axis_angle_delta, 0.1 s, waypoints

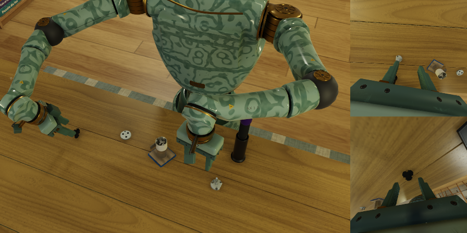R 516 -331 57, -43 31 -85, -59 -80 1, 50. L 555 137 165, -1 0 -100, -19 -98 0, 50. Base. Camera 1075 285 989, -60 -25 -76, -37 93 -1

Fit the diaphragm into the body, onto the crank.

right position: -0.2 0.0 -2.8; rotation: 0.62 0.76 0.21 9.2
left position: 0.1 0.0 0.0; rotation: 0.80 -0.38 0.47 0.4
base: 0.0 0.0 0.0
